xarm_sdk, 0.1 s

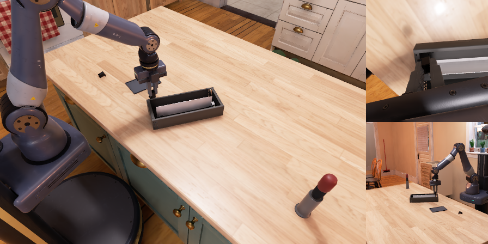R 443 -187 112, 0 1 -100, 87 -49 0, 13. Base. Camera -132 -682 748, 58 35 -74, 53 -85 0
arm.set_servo_cartesian([442.9, -186.8, 111.7, -179.9, -0.4, 60.5])
arm.set_gripper_position(104)
base.move(0.0, 0.0, 0.0)

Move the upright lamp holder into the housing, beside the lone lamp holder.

arm.set_servo_cartesian([442.0, -205.5, 94.8, -179.8, 0.2, 50.8])
arm.set_gripper_position(80)
base.move(0.0, 0.1, 0.0)
